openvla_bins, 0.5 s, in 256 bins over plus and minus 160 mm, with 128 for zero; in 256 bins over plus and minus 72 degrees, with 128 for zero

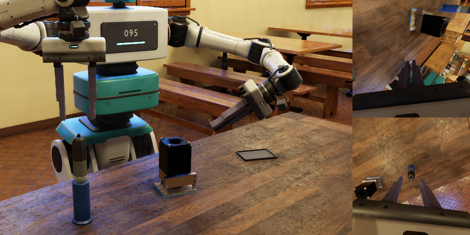R -218 -8 1016, -2 96 28, -99 3 -16, 52. L 121 26 1390, -82 55 14, -48 -54 -69, 8. Base. Camera 1311, 2 -96 -29

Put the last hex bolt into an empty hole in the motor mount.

128 128 128 128 128 128 104 100 118 93 61 140 149 1 128 128 128
